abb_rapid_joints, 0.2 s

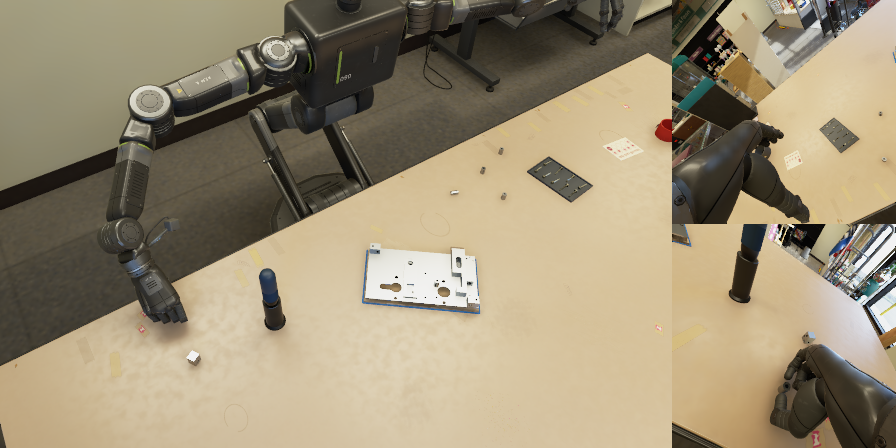R joints 72 91 -84 59 138 -48 -50, 403 -689 1, 0 13 -99, 100 0 0, 12, tips 18 28 107, 18 66 108, 6 44 74, -10 40 66, -21 39 60. L joints 95 72 -26 96 80 -115 14, 414 467 369, 0 0 -100, -100 0 0, 96, tips 15 12 123, 21 -106 124, 4 -106 125, -13 -107 122, -28 -104 102. Torso joints 181. Base. Camera 1122 -729 1057, -54 35 -77, 54 84 0
T_ROB_R: MoveAbsJ [71.5,90.9,-84.3,58.5,137.5,-48.4,-50.1], vmax, fine, tool0;
T_ROB_R: g_MoveTo 11.6;
T_ROB_R: Set_thumb [17.6,28.2,106.7];
T_ROB_R: Set_index [17.5,66.0,107.5];
T_ROB_R: Set_middle [6.2,43.6,74.1];
T_ROB_R: Set_ring [-9.7,40.2,66.1];
T_ROB_R: Set_little [-21.3,39.2,59.6];
T_ROB_L: MoveAbsJ [95.0,72.1,-25.5,95.6,79.7,-115.0,14.4], vmax, fine, tool0;
T_ROB_L: g_MoveTo 96.0;
T_ROB_L: Set_thumb [15.1,12.0,123.1];
T_ROB_L: Set_index [21.1,-105.7,124.2];
T_ROB_L: Set_middle [4.0,-106.2,125.3];
T_ROB_L: Set_ring [-12.6,-106.9,121.5];
T_ROB_L: Set_little [-28.1,-104.4,102.2];
Set_torso [180.6];
Set_base [0.0,0.0,0.0];

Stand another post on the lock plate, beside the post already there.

T_ROB_R: MoveAbsJ [71.5,90.9,-84.2,58.6,137.4,-48.3,-50.1], vmax, fine, tool0;
T_ROB_R: g_MoveTo 4.9;
T_ROB_R: Set_thumb [17.6,33.2,105.7];
T_ROB_R: Set_index [17.5,61.1,107.5];
T_ROB_R: Set_middle [6.0,43.7,73.9];
T_ROB_R: Set_ring [-9.7,40.2,66.2];
T_ROB_R: Set_little [-21.2,39.2,59.7];
Set_base [0.0,0.1,0.0];
